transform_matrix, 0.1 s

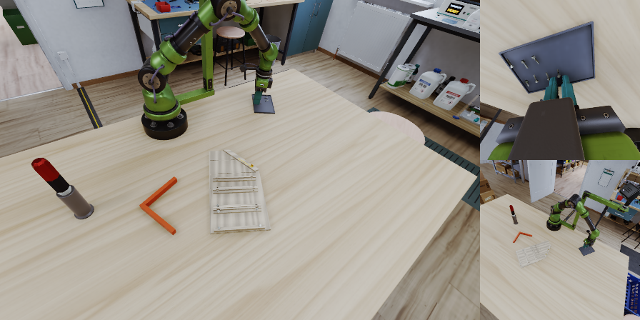R 64 416 23, -5 -6 -100, 77 -64 0, 12. Camera 703 -203 584, -50 44 -74, 59 80 8
matrix: 0.635 0.771 -0.053 0.064 0.769 -0.637 -0.057 0.416 -0.077 -0.004 -0.997 0.023; gripper: 0.012

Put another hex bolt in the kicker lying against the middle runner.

matrix: 0.635 0.771 -0.051 0.065 0.769 -0.637 -0.056 0.416 -0.076 -0.004 -0.997 0.018; gripper: 0.011
